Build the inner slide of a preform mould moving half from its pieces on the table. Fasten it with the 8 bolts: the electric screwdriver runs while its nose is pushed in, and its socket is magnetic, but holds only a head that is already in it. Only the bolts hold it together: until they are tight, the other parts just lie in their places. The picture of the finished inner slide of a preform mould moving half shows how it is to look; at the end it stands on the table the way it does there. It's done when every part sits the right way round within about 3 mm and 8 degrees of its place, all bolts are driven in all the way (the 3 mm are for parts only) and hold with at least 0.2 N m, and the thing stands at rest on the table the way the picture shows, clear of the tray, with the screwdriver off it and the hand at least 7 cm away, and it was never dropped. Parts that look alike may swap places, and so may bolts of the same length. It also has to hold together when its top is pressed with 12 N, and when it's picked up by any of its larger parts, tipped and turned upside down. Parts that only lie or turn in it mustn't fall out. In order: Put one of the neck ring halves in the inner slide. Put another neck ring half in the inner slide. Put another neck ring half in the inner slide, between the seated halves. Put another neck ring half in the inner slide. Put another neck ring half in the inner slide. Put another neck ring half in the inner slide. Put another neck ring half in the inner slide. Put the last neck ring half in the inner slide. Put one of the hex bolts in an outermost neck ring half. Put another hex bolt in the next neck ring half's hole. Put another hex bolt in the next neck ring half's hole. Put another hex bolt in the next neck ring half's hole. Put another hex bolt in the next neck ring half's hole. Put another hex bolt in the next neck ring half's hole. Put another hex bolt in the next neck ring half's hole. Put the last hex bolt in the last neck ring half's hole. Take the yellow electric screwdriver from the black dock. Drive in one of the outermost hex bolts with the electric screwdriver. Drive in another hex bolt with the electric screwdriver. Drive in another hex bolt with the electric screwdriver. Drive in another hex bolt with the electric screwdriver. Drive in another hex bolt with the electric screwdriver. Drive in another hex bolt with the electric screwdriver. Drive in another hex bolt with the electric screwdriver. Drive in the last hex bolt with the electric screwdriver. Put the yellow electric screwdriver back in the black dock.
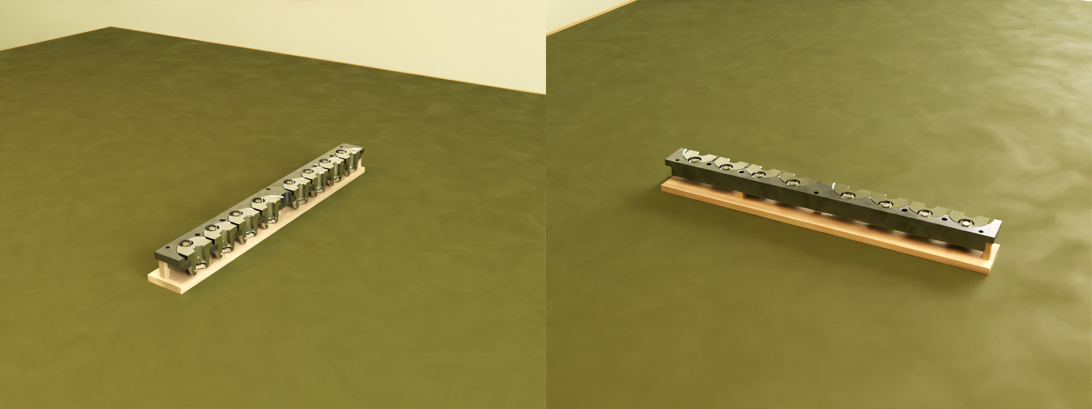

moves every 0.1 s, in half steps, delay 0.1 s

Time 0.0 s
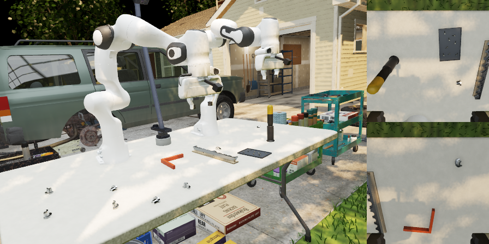C511 R518533505501600500421500439080e425451573 L614514584500600500421500439080e553447686

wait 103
R500500500500500500460
R498508497500500500460
R493522493500500500460
R485544486502498499460
R479564481502494499461
R473580472502490499500
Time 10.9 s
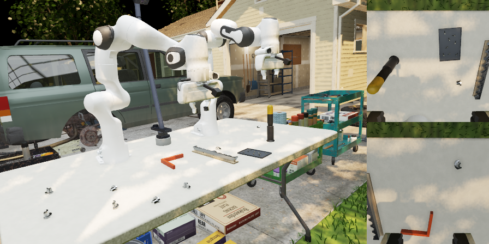C511 R517539503501600500421501438040e425451572 L614514584500600500421500439080e553447686

R473586468503488498500
R470590467503488498500
R468590469500486497500
R464590469499486498500
R462590470499488498500
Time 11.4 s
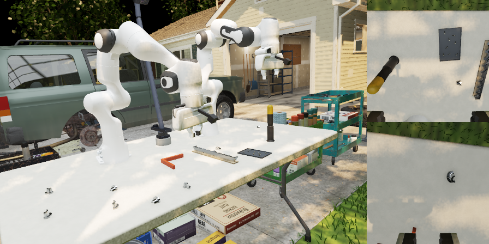C511 R509562494502600502429503429022e429455565 L614514584500600500421500439080e553447686

R460592474497488500500
R462590478497486500500
R464590484497486502500
R468590486497490502500
R477582492497492502500
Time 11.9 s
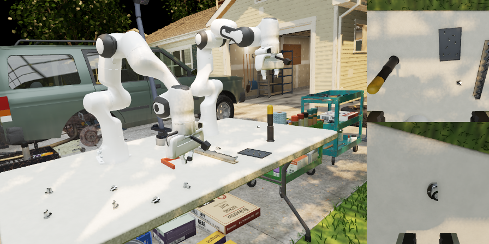C511 R499586488501600501439501421022e434462555 L614514584500600500421500439080e553447686

R485568493
R496548498
R499532498
R500514500
R500504500
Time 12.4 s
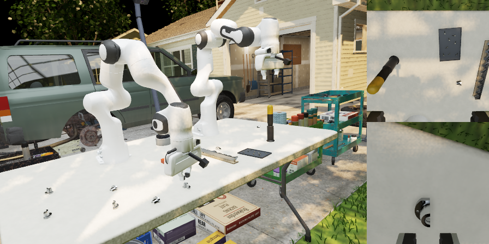C511 R496600487500600500441500420022e439469548 L614514584500600500421500439080e553447686

hold
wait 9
R501504502
R503510500500498500500
R504520502
R504528502500498500500
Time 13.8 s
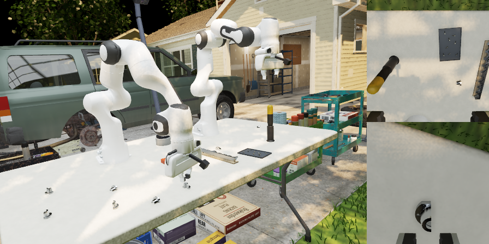C511 R497602487500600500441500419022e439470548 L614514584500600500421500439080e553447686

R502530503
R502522499
R500514500
R500508500
R500506500
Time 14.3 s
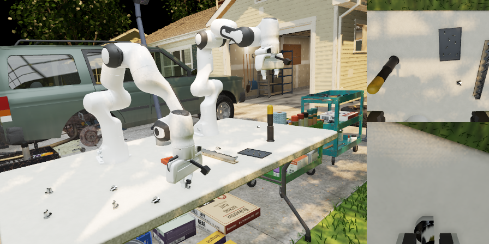C511 R497607488500600500442500419022e442474546 L614514584500600500421500439080e553447686

R500504500
hold
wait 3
R500500500500500500495
hold
R500500500500500500495
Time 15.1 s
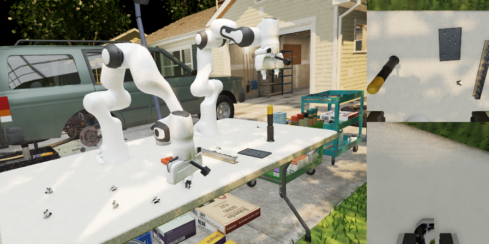C511 R497608488500600500442500419022e442474545 L614514584500600500421500439080e553447686

R500500500500500500495
hold
R500500500500500500497
hold
R500500500500500500497
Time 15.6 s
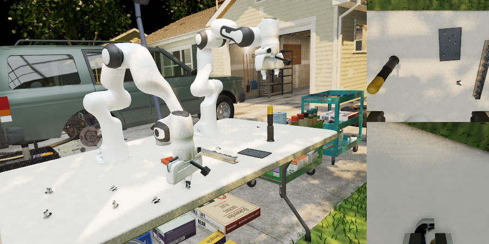C511 R497608488500600500442500419011e442474545 L614514584500600500421500439080e553447686

R500500500500500500497
R500500500500500500497
R500500500500500500497
R500500500500500500497
R500500500500500500497
R500500500500500500497
R500500500500500500497
R500500500500500500497
R500500500500500500497
R500500500500500500497
R500500500500500500497
R500500500500500500497
R500500500500500500497
R500500500500500500497
R500500500500500500497
R500500500500500500497
R500500500500500500497
R500500500500500500497
R500500500500500500504
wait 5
R500496500 L497502500500500500462
R500486500 L486510498498500501500
R500470500 L471520493496502505500
R501448504503502500500 L452532485489506515500
R502428510507506500500 L438542475480510524500
R505412521516512501500 L434546468471514532500
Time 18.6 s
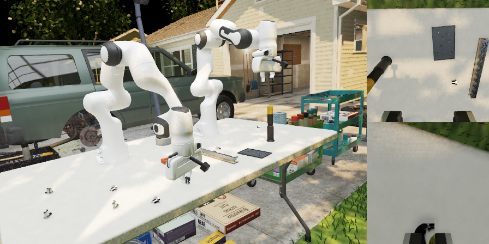C511 R497602488500600500441500419011e440470548 L608518582495600496420493440042e552447687

R504408537527520503500 L434544466465516537500
R506406554536526502500 L440542467460516540500
R509410565543530502500 L440540467458516542500
R512416570548532498500 L439542469457516540500
R516422575548530495500 L437544473453516538500
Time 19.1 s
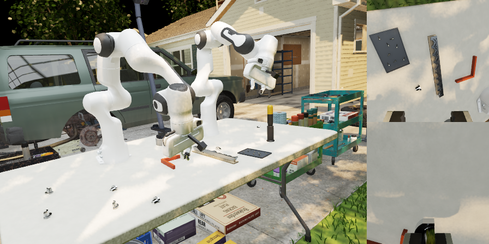C511 R499579499502597523427518434011e431460556 L592529573461587470422451461042e552447686

R517428581549530493500 L435548480452516536500
R518434585549530490500 L434548486451514534500
R519444589550530487500 L428550495451512532500
R522452590548528486500 L425552504450512530500
R524462593546528482500 L421556519446512528500
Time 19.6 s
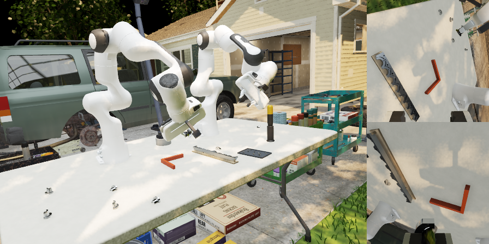C511 R503562520521579558416544469011e424454563 L574541569432552448439421499042e555449680

R523470592547530479500 L419556530447508525500
R524480590544530476500 L415552543448506520500
R527490586543530475500 L413548547450504516500
R531498586539530472500 L416544547457502508500
R532506580538532471500 L419536537465502503500
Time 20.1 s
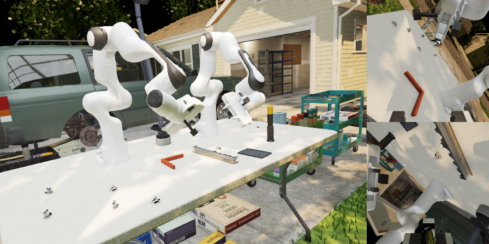C511 R509555544550545574424564512011e421451568 L552555577421511439456421542042e560453672

R533512575535532470500 L423524515478502501500
R534516569532530473500 L433514496490500500500
R536516562524526478500 L451506486
R539516556517520483500 L472502485
R539512548511514488500 L489500491
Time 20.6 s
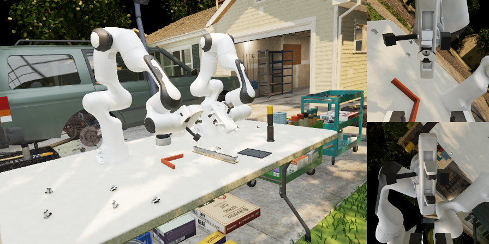C511 R518558563575509565449571549011e425453566 L534561580421500438457429556042e560455666

R538508540
R530502528503504498500
R521500517
R510500508 L500500500
hold
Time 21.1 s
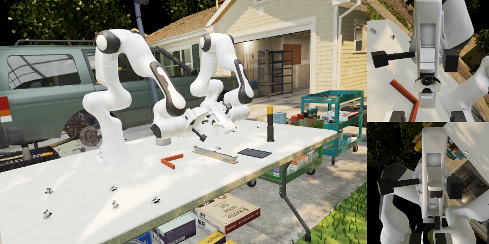C511 R527559572580501560457571556011e430456565 L533561579421500438457429556042e559455666

hold
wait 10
L499500498
L497496492500502500500
L491494484502502499500
L485494479502502499500
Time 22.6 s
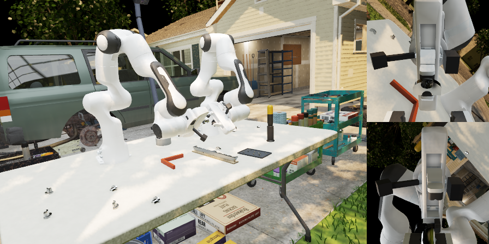C511 R527559572580501560457571556011e430456565 L532561578421500439457429556042e559455666

L479494478502502499500
L482498481
L486500488
L492500496
hold
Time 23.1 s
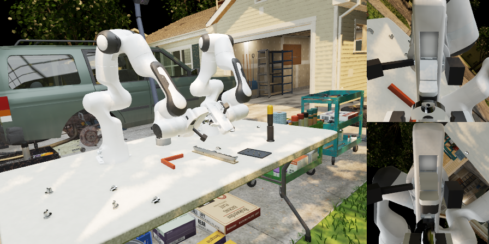C511 R527559572580501560457571556011e430456565 L528560573420501440457429556042e558456664

hold
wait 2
L500500500501500502495
hold
L500500500500500500495
L500500500500500500495
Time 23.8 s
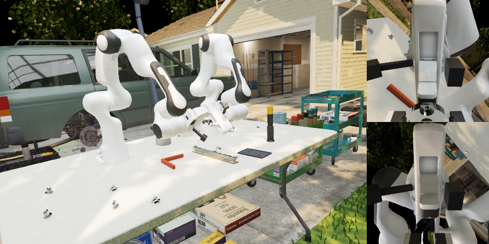C511 R527559572580501560457571556011e430456565 L528559573420501440458428555037e558456664

hold
L500500500500500500495
L500500500500500500495
hold
hold
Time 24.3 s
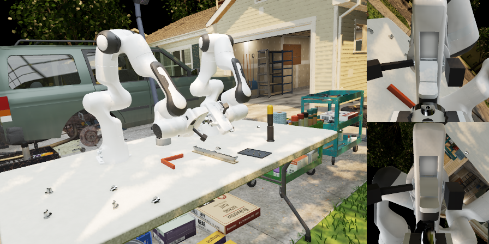C511 R527559572580501560457571556011e430456565 L528560573420501440458428555031e558456664

L500500500500500500495
hold
L500500500500500500504
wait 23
R500500500500500500514
R500500500500500500513
hold
hold
R499500498 L503500500
R490500492 L511500509
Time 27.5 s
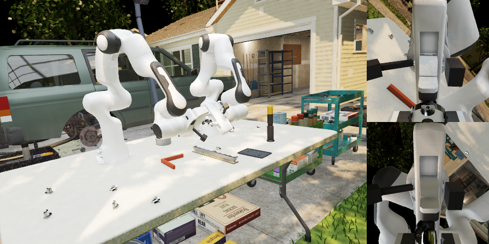C511 R527559572580501560457571556024e430456565 L528560573420501440458428555031e558456664

R479500483500500500520 L520500515500502500500
R460500467500498503500 L524502520503506498500
R447502452499496506500 L523504523511510495500
R442504438499492513500 L517508525519520489500
R442508428499486523500 L510512525528528485500
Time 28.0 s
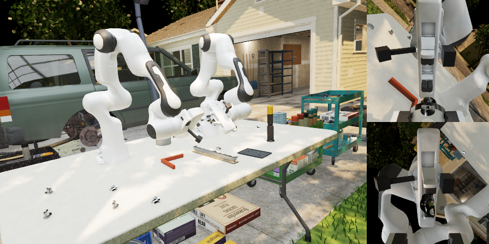C511 R520559566579503561455570555044e427454565 L532560577418504443458427554031e559455666

R444512417495482535500 L502516520534534479500
R447512410492482545500 L498516518536536475500
R452514407487484548500 L497518520535536470500
R453516406485488548500 L495518521533534467500
R454516403482494547500 L491520519530532462500
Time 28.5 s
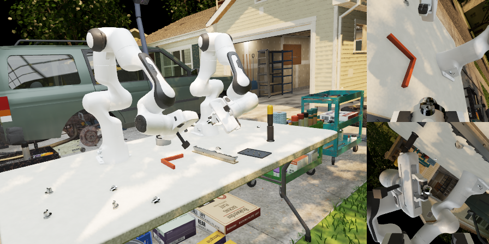C511 R505562545565529570428553545044e421453563 L534564583409533473458420543031e557454668

R457516401479498547500 L489522520527532459500
R460516401477502543500 L487526519523532457500
R463518402475504542500 L487526519519530455500
R463516399473508541500 L484528519515530452500
R463516399471510542500 L483530517512528450500
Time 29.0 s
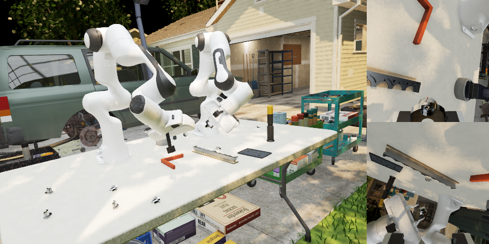C511 R494566519546563562411527537044e420454561 L531570589425566508442429539031e552453668

R463516399469514539500 L480532517503528449500
R463518402468514537500 L480534517496528449500
R461516400465516537500 L480536517490528451500
R461516400464518535500 L480538514484528453500
R461514403468516527500 L482540513476530456500
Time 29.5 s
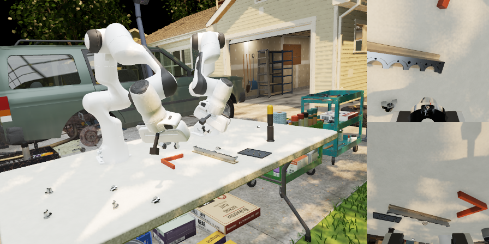C511 R484570493524589538410506544044e422456558 L527579593464591523427458553031e545452669

R463514409473512521500 L481540511471530462500
R468512420480508514500 L483538507470526472500
R474510435487506509500 L485538506475522481500
R481508452 L489540505481516491500
R488504469496500501500 L491540504488512496500
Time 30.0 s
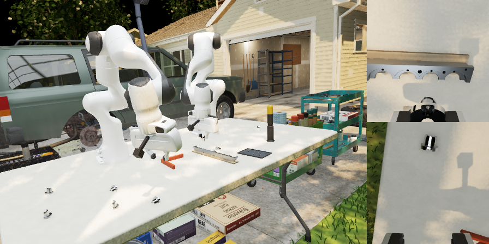C511 R475573471511598518415500553044e425459553 L524589595498600506434494575031e540452669

R492504486 L496534501
R497500495 L496526501497502500500
L500514500
hold
L500500500
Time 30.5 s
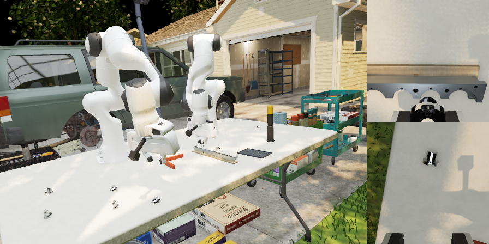C511 R473574467511598516415501553044e425461551 L522597596500600500438500579031e539456662

R502500499
hold
hold
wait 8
L503504505
L505510511
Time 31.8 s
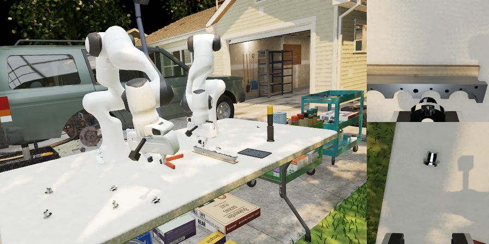C511 R473574467511598516415501553044e425461551 L522597596500600500438500579031e539456662

L505518511
L502524506
L500522503
L499514498
L499508498
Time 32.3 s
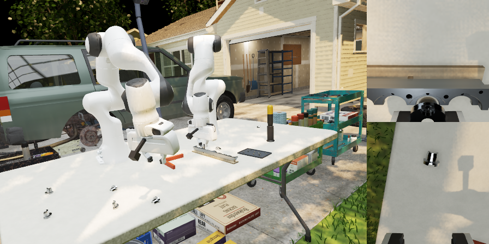C511 R473574467511598516415501553044e425461551 L523601598500600500439500579031e539457659

L499506498
hold
L498502497
hold
L499500498
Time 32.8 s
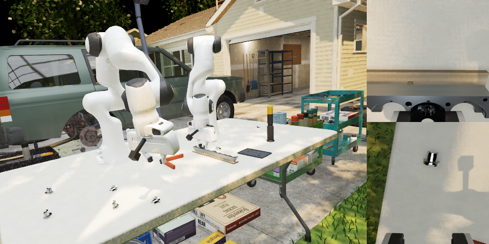C511 R473574467511598516415501553044e425461551 L523603597500600500438500579031e539458658

hold
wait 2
L500500500500500500514
L500500500500500500507
hold
hold
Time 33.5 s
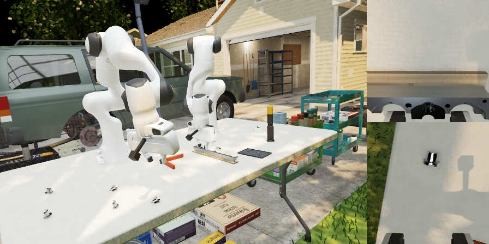C511 R473574467511598516415501553044e425461551 L522603597499600500438500579045e539458658

hold
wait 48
L500496500
R498500501498504501500 L500484500
R498498501495506506497 L503468500
R498496501485510513507 L510448500500494500500
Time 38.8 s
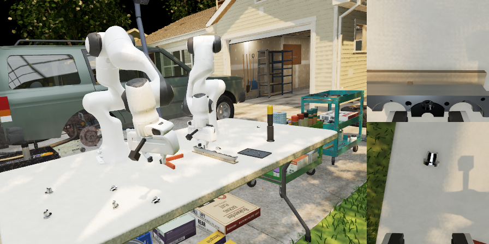C511 R473574467511598515416501554044e425461551 L522601597499600500439500579038e539458659

R496504501476514522500 L521436502500488500500
R494542499466516529500 L539434504502474503500
R494580499460514530500 L561438506505460504500
R497598502462510529500 L579444508508448504500
R497590500466506524500 L592448509507444503500
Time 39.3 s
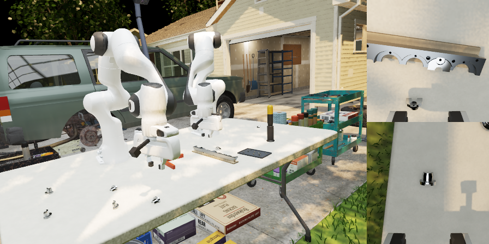C511 R472582467492599493423498564041e431461554 L531586598498600500425498567038e541450674

R500578500475502517500 L599454509507444503500
R497564500484502511500 L602458509507448503500
R497544500 L605462510507450503500
R500528500497500502500 L605464510506452501500
R502512499 L607466510507454500500
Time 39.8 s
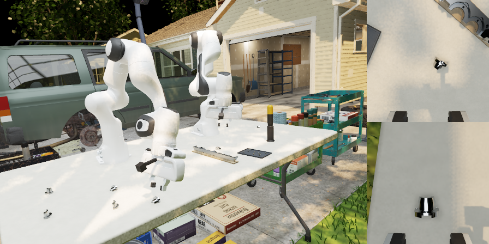C511 R471600467478594475426500567041e445471552 L556574600493600504403493524038e545447686

R500506500 L608468512507456500500
L607468510507458500500
L606468509506458498500
L606468509506460498500
L605468510506460498500
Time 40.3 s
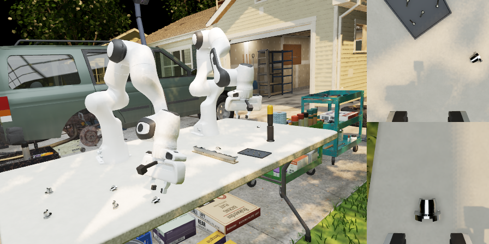C511 R472602467478594474426501567041e446472552 L584565603491599506402492483038e549446689

L605470510506458498500
L605470510506458498500
L605472510506460498500
L606470509506460498500
L605468510506460498500
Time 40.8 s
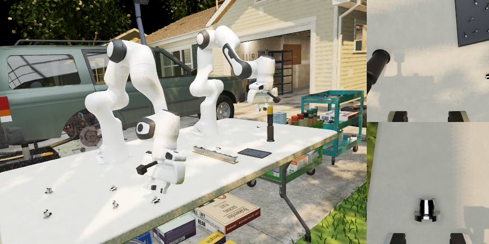C511 R471602467478594474426501567041e446472552 L611557606489599507415495447038e555448686

L605466510505462497500
L605464510505468497500
L599466509503476498500
L586470508502484499500
L567476504502490499500
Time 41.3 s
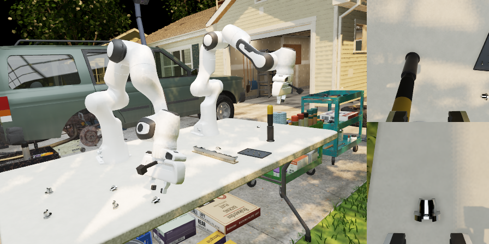C511 R471602467478594474426501567041e446472552 L639548608488599508436499423038e563451680

L548484503
L533488501
hold
L506498501
hold
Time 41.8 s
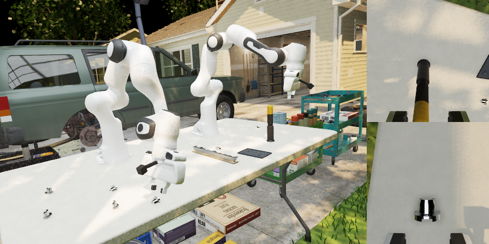C511 R471602467478594474426501567041e446472552 L650544609488599508439499421038e568453676

hold
hold
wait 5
R500506500
R500512500
R499522498500498500500
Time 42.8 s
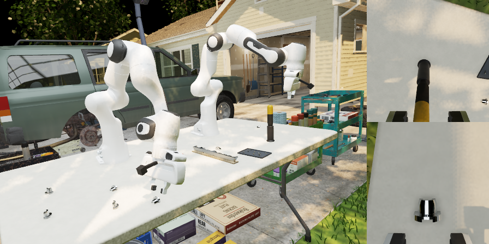C511 R471602467478594474426501567041e447473552 L651544609489599508439500421038e568453676

R500528497
R500528500
R500520500
R500510500
R500506500
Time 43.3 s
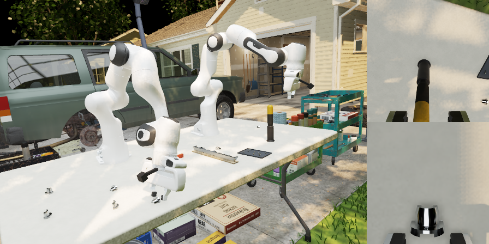C511 R471608467478594474425501566041e449477549 L651544609489599508439500421038e568453676

R500504500
hold
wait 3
R502500499500500500495
hold
R500500500500500500495
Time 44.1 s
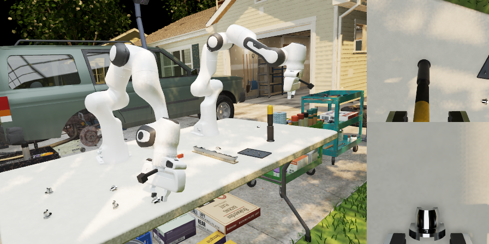C511 R471609466478594474425501566041e449477549 L651544609489599508439500421038e568453676

R498500501500500500495
hold
R500500500500500500495
hold
R500500500500500500495
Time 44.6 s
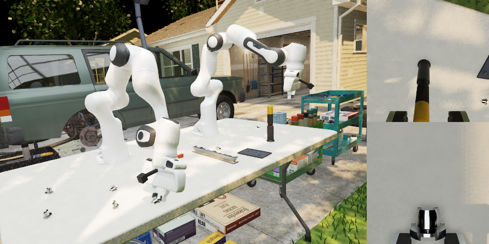C511 R471609467478594474425501566031e449477549 L651544609489599508439500421038e568453676

R500500500500500500504
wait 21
R500494500
R500482500
R504462502
R508438511504500499500
R514420527509504499500
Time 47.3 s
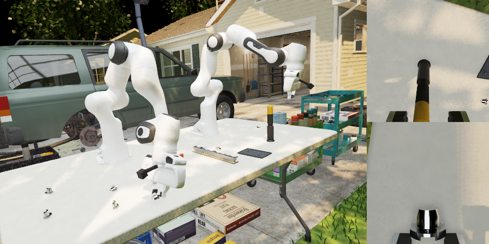C511 R472604467478594474425501566031e448475550 L651544609489599508439500421038e568453676

R522416546517506496500
R530424564525508494500
R536430575533510491500
R540436582536510489500
R542444588535508487500
